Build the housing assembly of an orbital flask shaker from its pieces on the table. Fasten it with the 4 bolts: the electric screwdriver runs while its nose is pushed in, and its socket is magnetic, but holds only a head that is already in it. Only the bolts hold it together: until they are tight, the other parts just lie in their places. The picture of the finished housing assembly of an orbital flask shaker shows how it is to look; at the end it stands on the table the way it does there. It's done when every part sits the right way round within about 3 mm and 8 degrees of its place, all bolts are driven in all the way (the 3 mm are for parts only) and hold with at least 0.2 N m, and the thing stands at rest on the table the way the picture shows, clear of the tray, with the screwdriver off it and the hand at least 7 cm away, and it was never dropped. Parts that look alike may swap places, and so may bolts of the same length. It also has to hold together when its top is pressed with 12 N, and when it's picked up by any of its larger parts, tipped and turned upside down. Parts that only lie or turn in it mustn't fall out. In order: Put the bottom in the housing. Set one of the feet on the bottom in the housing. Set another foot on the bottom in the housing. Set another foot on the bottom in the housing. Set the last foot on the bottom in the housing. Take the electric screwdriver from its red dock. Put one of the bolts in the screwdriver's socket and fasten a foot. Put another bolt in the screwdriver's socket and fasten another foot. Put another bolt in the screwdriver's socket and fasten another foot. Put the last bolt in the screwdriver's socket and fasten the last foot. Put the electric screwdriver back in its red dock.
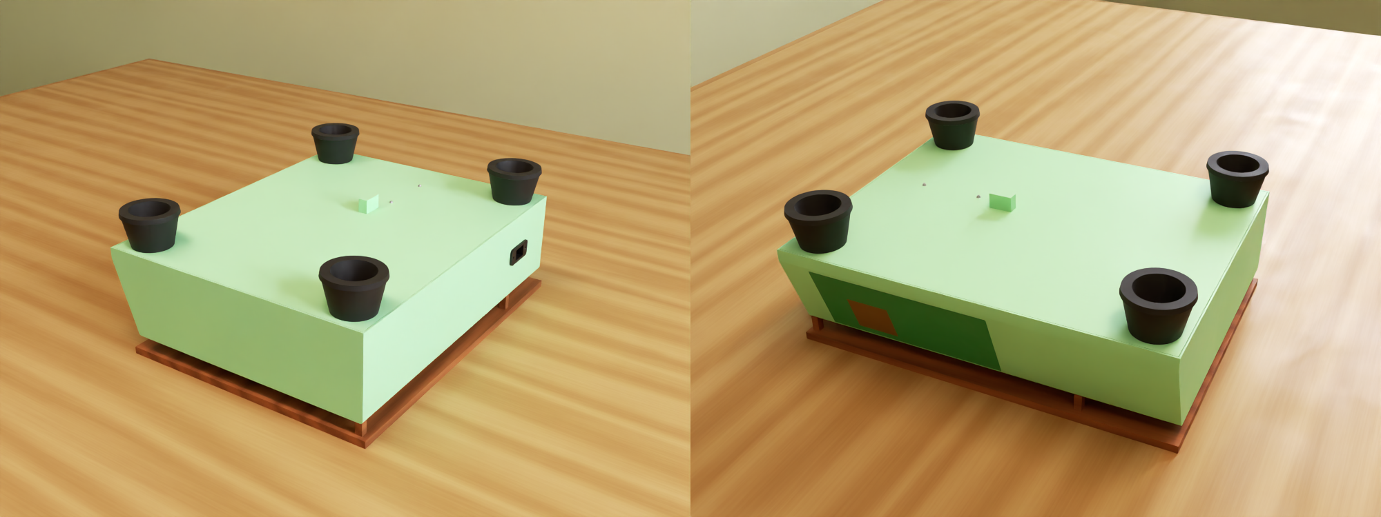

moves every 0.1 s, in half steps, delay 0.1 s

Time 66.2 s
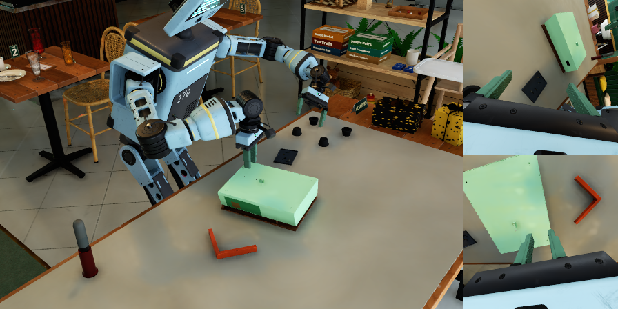C531 R505715590500600500452500412030e433676570 L571732699470564430415449490110e540684797

L521538520532542462500
L527532525532540464500e521474462
L532522525531536467500
L534512527530532469500
L536506526527530472500
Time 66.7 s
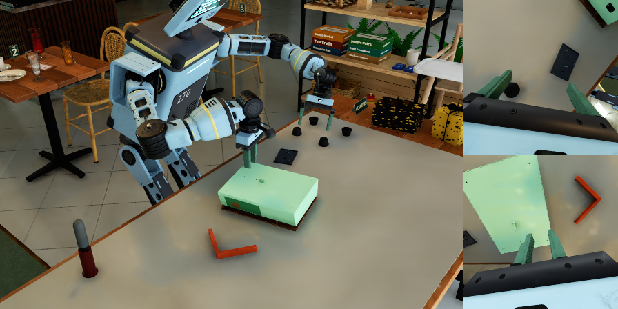C531 R505715590500600500452500412030e433677570 L577742705477591464403482517110e545678786

L536502526526526477500e510474472
L533498525525522479500
L530494522522520482500
L525496519518516486500
L523492513515512489500
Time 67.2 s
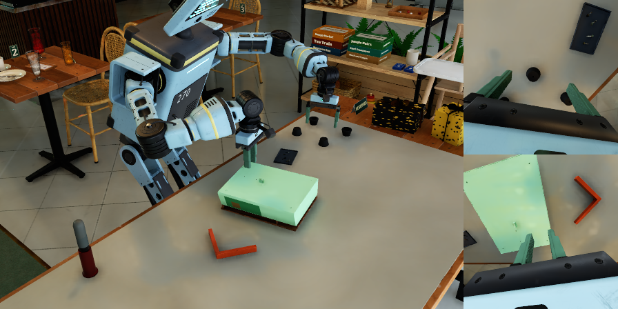C531 R505715590500600500452500412030e433676570 L587743712492599491408496538110e548672779

L518492511512510492500
L511494509508506493500
L506498506505504496500
hold
hold
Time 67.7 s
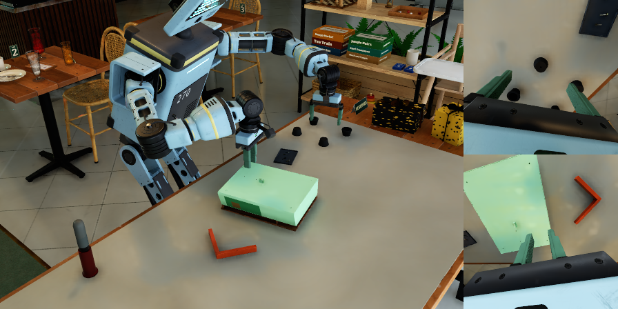C531 R505714590500600500452500412030e433676570 L591741715499600501411499546110e549670777

hold
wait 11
L500504500500500500460
L499516498500500500460
L499534498500500500460
L499556496500500500469
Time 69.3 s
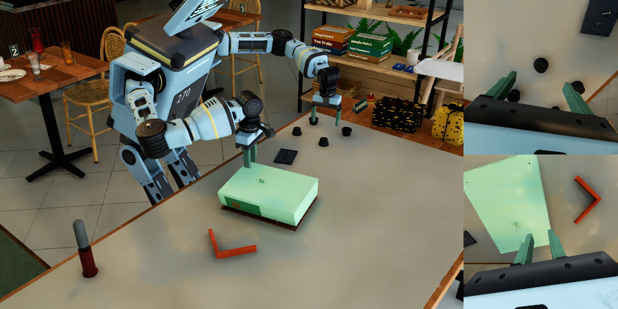C531 R505714590500600500452500412030e433676570 L591745715499600501411499545079e548672776

L499568496
L497570499e499526485
L500564500
L499552498
L499542498
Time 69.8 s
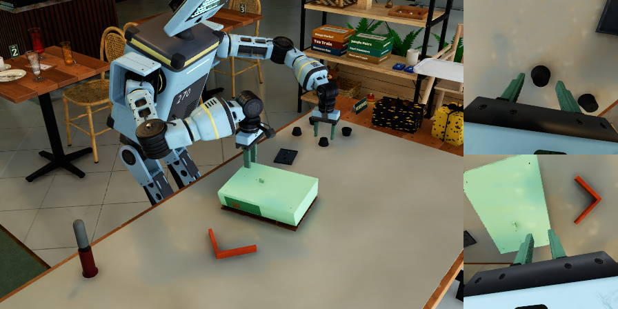C531 R505714590500600500452500412030e433676570 L591761714499600501411499545062e548678772

L500534500
L498528501
L500516500
hold
hold
